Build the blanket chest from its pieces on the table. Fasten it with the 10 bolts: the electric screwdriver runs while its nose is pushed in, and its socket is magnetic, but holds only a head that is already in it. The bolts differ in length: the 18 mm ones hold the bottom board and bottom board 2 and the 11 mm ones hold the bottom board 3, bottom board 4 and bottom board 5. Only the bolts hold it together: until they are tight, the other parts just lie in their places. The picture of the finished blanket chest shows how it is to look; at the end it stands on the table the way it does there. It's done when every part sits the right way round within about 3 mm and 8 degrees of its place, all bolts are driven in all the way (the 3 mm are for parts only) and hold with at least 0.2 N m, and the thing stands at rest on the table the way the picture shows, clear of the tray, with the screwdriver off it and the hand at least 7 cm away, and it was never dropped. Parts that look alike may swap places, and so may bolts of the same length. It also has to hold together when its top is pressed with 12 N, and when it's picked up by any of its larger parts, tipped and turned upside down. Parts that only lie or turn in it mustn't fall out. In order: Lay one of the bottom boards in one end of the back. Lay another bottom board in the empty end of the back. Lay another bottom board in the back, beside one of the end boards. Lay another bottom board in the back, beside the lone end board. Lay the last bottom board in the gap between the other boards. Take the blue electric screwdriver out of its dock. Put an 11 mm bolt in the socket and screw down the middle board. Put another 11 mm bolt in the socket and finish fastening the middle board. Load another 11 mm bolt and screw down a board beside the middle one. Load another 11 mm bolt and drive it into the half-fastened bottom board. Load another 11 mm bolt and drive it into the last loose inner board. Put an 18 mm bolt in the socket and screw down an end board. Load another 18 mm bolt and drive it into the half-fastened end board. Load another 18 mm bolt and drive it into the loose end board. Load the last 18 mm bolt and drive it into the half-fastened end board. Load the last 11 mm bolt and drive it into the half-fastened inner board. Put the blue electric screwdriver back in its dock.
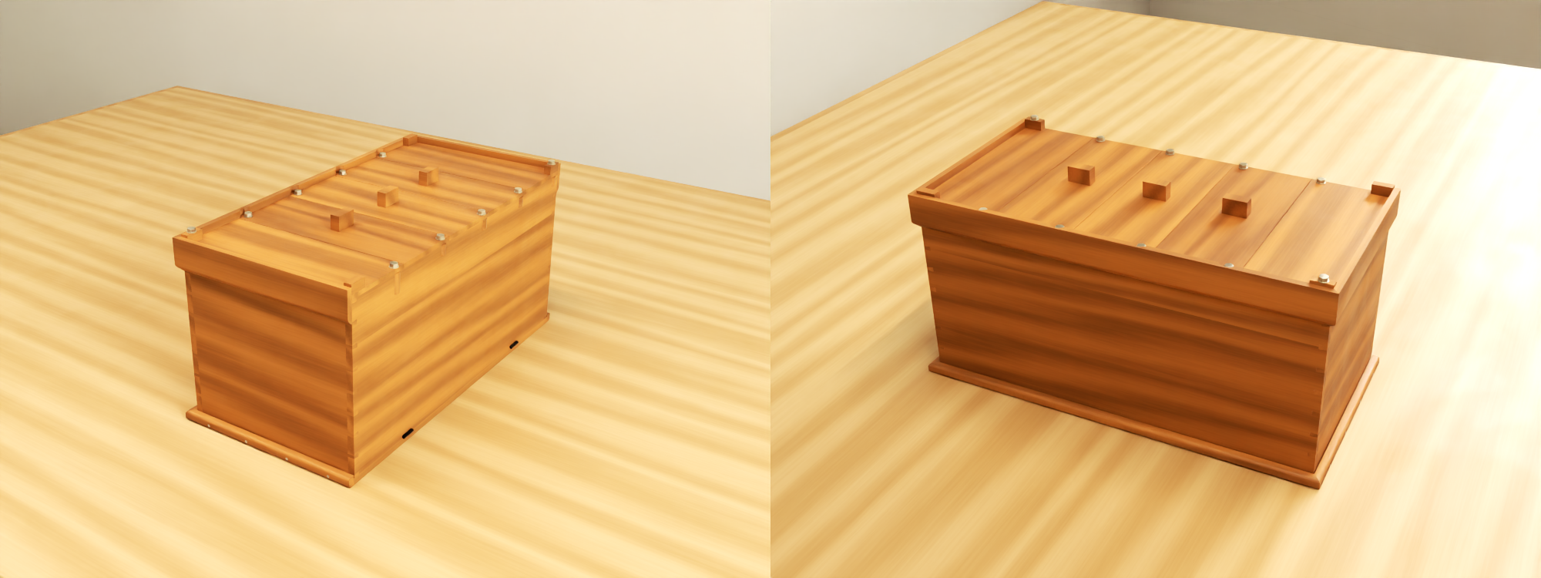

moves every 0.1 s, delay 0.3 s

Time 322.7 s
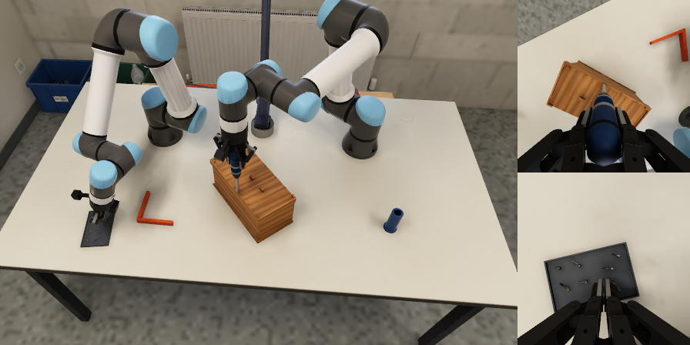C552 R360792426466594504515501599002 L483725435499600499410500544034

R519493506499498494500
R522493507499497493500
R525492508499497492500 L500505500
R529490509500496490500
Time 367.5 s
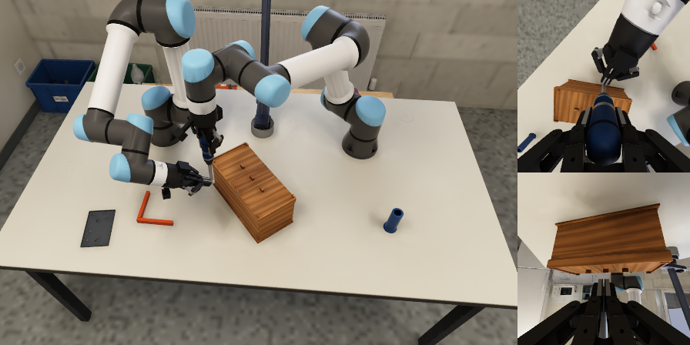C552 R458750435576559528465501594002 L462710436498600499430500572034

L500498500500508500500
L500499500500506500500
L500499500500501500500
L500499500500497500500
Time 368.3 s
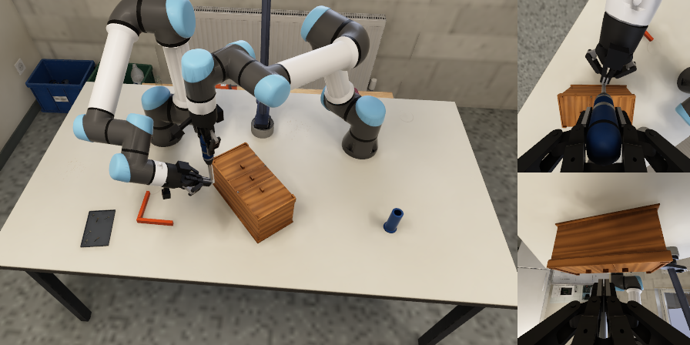C552 R458750435576559528465501594002 L462710436498600499441500581034

hold
hold
hold
hold
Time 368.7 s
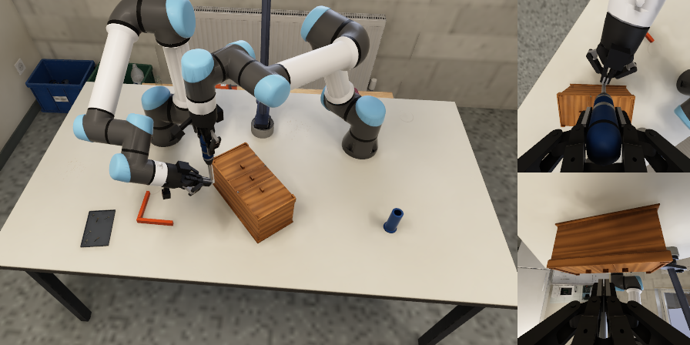C552 R458750435576559528465501594002 L462710436498600499441500580034

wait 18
R500501500500500500514 L500499500
L500500500
R499501499500500501492 L500501500
R494501497
R488501495 L500499500
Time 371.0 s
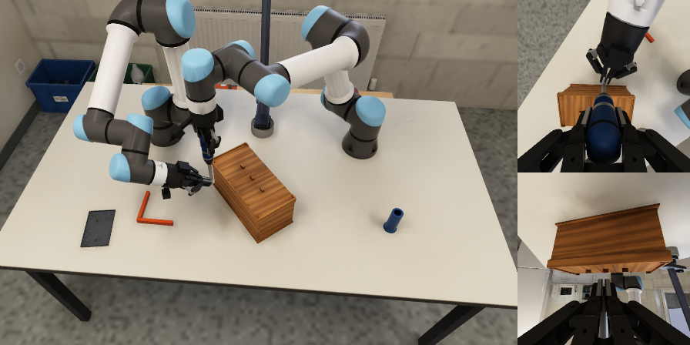C552 R458750435576558528465501594020 L462710436498600499441500580034

R479502493499500501500 L500497500
R470505493499498503500 L501495500
R462511496497495508500 L501492501500498500500
R457515498495493512500 L503492502500497500500
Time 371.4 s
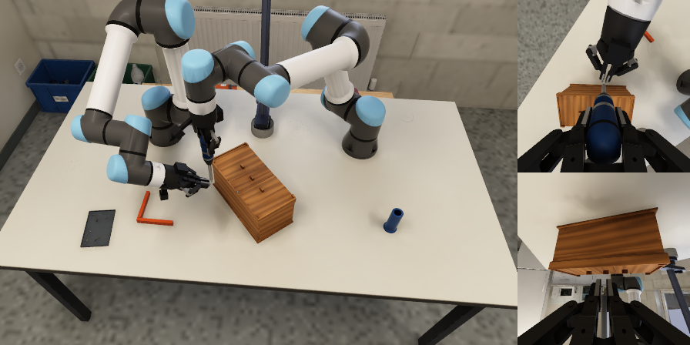C552 R455751433576559527465501594007 L462710436498600499441500580034

R457516500494492514500 L505497504500495500500
R459516501493492515500 L507503506500492500500
R461515502492492516500 L508505509500490500500
R461515503492491516500 L509506510500489500500
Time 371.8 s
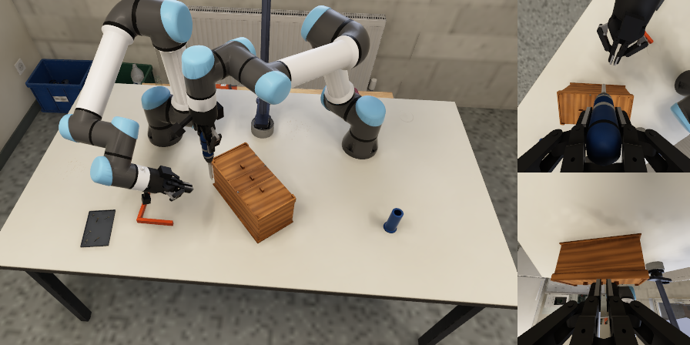C552 R437756431566570529458502591007 L463707437498600499438500578034

R462516503491491516500 L510508511500488499500
R462516502491492515500 L511508510500487499500
R461516502491492515500 L511508510500487500500
R460517502490491515500 L511508509500489500500
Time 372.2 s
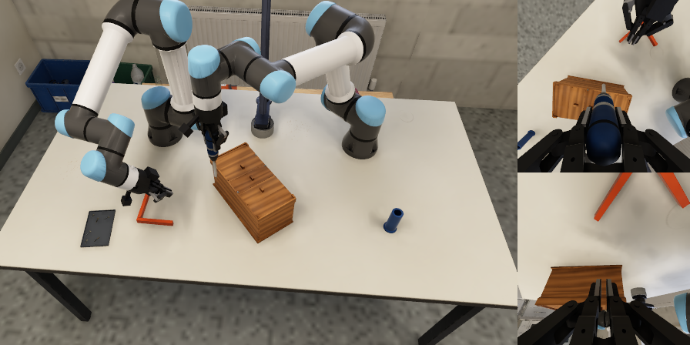C552 R420762432545585526447502585007 L467710441499600499426500568034

R461516500489491515500 L510507508500490500500
R462516500489492514500 L508506507500492500500
R462516501489492514500 L506505505500494500500
R461517503488491514500 L504504504500495500500
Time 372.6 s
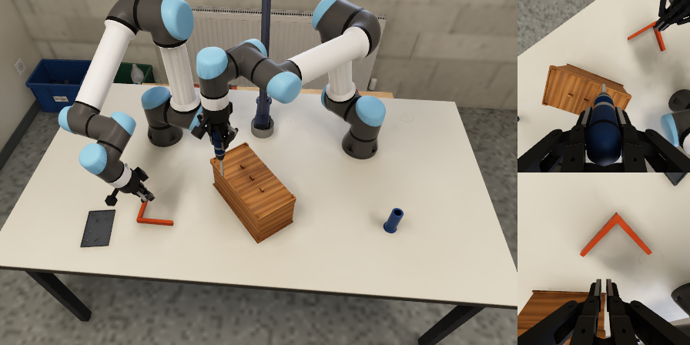C552 R405769432527594519438502579007 L471714445499600499416500555034

R461517503487491513500 L503503502500497500500
R461516501487492512500 L501502501500499500500
R462516500487492512500
R462517500487492512500 L500499500
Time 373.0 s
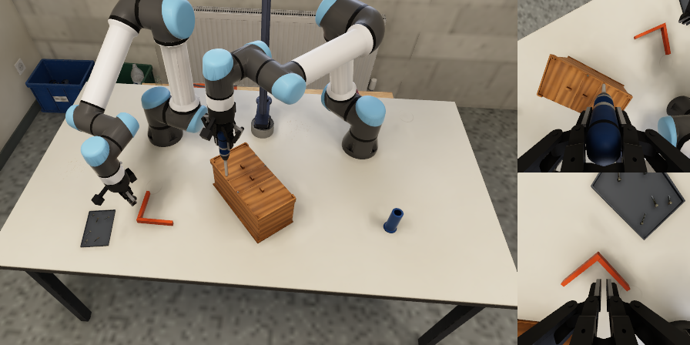C552 R386777433505600503427502569007 L474717447499600499411500545034

R464517501486492512500
R464517502486492511500
R464516501486492510500
R465515499486492510500
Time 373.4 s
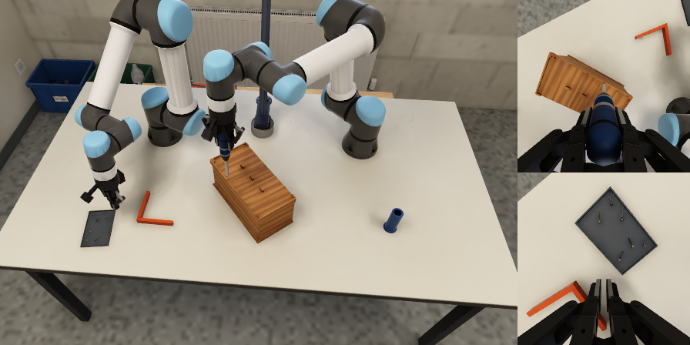C552 R370784432490598483419502559007 L474718447499600499411500545034

R469513499487493508500
R475511500489495506500
R484507500493496505500
R491504500496498503500
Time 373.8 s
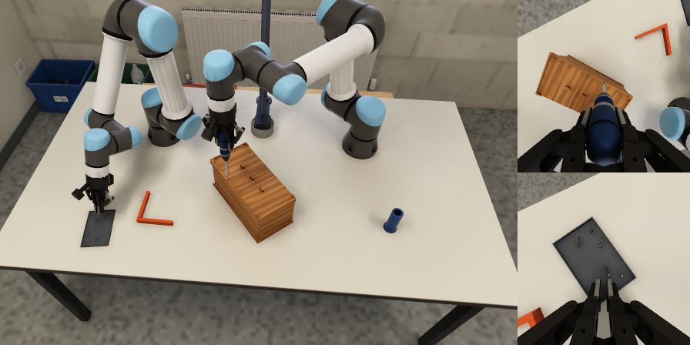C552 R354790432480591463413501549007 L474718447499600499411500545034

R496502500497499502500
hold
hold
hold
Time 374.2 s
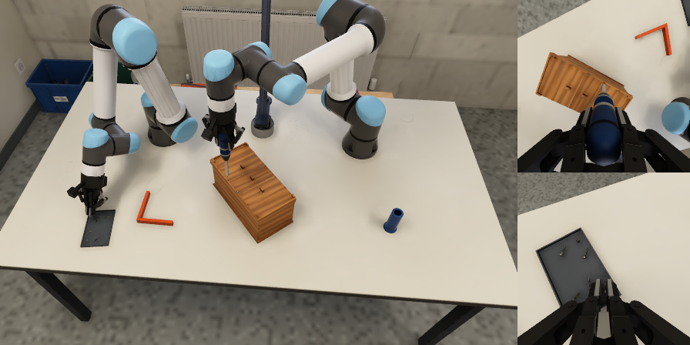C552 R348793432477586453410500545007 L474718447499600499411500545034

hold
hold
hold
hold
hold
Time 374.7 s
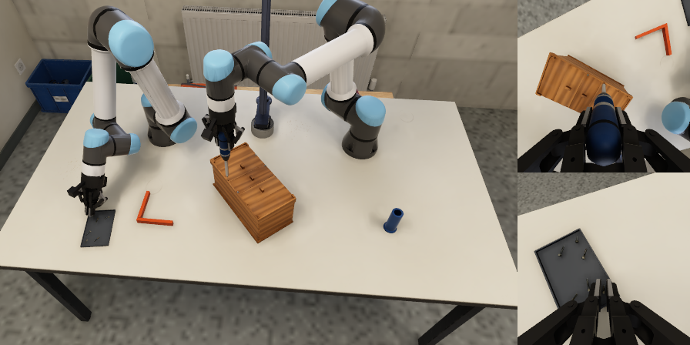C552 R348793433477585453410500544007 L474718447499600499411500545034

hold
hold
hold
hold
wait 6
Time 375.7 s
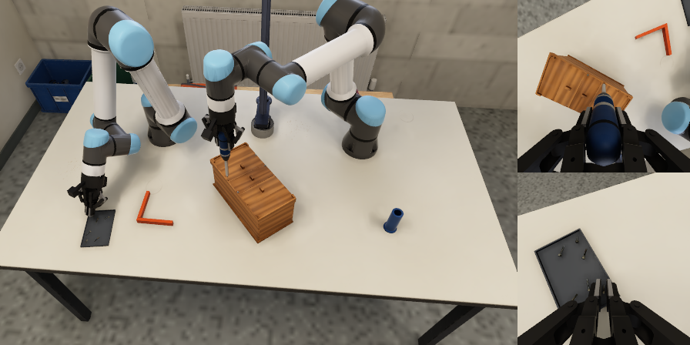C552 R348793433477585453410500544007 L474718447499600499411500545034

hold
hold
hold
hold
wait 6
